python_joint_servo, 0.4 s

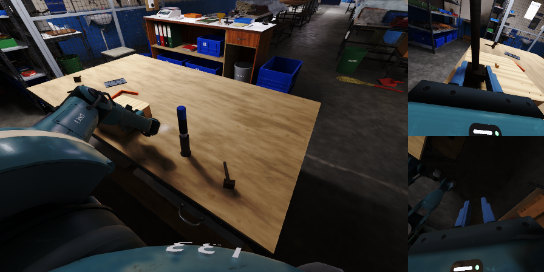R joints 129 65 -125 114 -75 85 -6, 401 -310 256, 0 0 -100, 77 -64 0, 24. L joints 74 56 -131 55 -151 83 139, 404 741 107, -11 99 -7, 99 11 2, 40. Torso joints 389. Base. Head 34 42. Camera 98 47 563, 61 42 -67, 56 -83 0
right.servo_j([2.254, 1.130, -2.188, 1.991, -1.313, 1.479, -0.111])
right.gripper.move(0.024)
left.servo_j([1.291, 0.973, -2.288, 0.955, -2.629, 1.457, 2.424])
left.gripper.move(0.040)
torso.move(0.389)
base.move(0.000, 0.000, 0.000)
head.move(0.599, 0.735)

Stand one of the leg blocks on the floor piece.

left.servo_j([1.258, 0.956, -2.283, 0.926, -2.621, 1.445, 2.440])
left.gripper.move(0.030)
